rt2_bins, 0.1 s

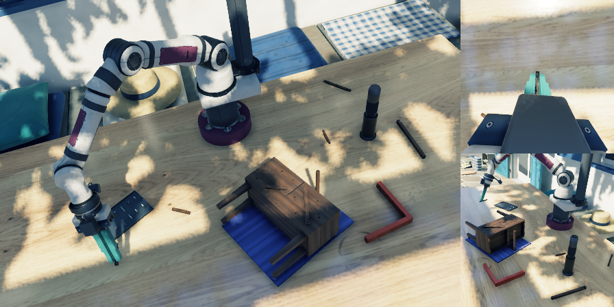R 405 -370 71, 38 7 -92, -14 -98 -13, 7. Camera 971 -83 947, -67 5 -74, 24 96 -14

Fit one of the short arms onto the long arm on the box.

0 136 144 131 127 133 122 255
